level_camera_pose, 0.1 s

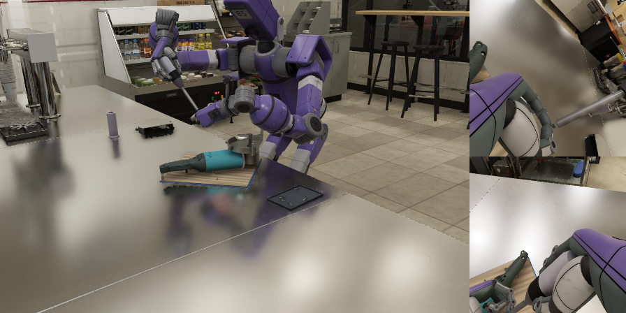R -225 254 1554, 53 81 -24, -76 33 -56, 29, tips 15 23 124, 24 67 125, 6 68 125, -10 43 55. L -139 392 1527, -38 23 89, 79 -43 45, 0, tips 17 -39 106, 19 -51 108, 7 -45 63, -10 -43 56. Base. Camera 572, -1 34 94, 100 2 0
R444564639553581476424533444029t500500500i500500500m500500500r500500500 L465598632462523589579457545000t500500500i500500500m500500500r500500500 B500500500

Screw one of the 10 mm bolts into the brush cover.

R444564638553581476424533444015t504530490i497484495m500486494 Lt500488492i503512491r499500500
